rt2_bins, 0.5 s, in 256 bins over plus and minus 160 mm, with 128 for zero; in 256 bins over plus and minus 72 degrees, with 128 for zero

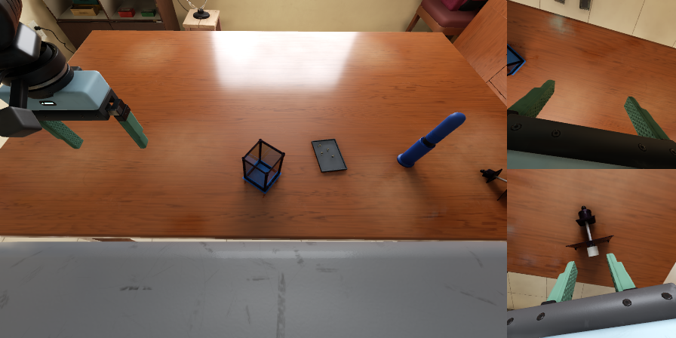R 400 -695 862, 0 0 -100, 40 -92 0, 47. L 410 260 993, 0 -1 -100, 0 100 -1, 110. Base. Head 0 60. Camera 186 0 1279, 50 0 -87, 0 -100 0

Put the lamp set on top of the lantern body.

0 128 125 92 128 128 128 183 128 128 128 128 128 128 0 128 128 128 128 128
